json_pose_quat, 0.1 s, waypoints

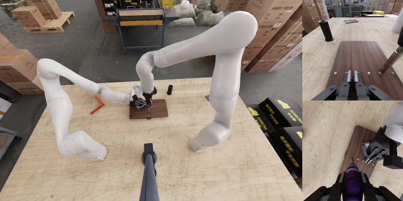R 325 -17 187, 0 -1 -100, 94 34 0, 33. L 397 9 44, 0 -83 -56, -100 0 0, 6. Camera -89 -5 814, 56 -4 -83, -7 -100 0
{"right": {"position": [0.325, -0.017, 0.187], "rotation": [0.005, 0.573, 0.819, -0.004], "gripper": 0.033}, "left": {"position": [0.397, 0.009, 0.044], "rotation": [0.330, 0.624, -0.626, 0.332], "gripper": 0.006}}

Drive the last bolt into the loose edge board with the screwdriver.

{"right": {"position": [0.312, -0.008, 0.191], "rotation": [0.018, 0.573, 0.819, -0.021], "gripper": 0.023}, "left": {"position": [0.397, 0.010, 0.039], "rotation": [0.324, 0.628, -0.628, 0.326], "gripper": 0.008}}
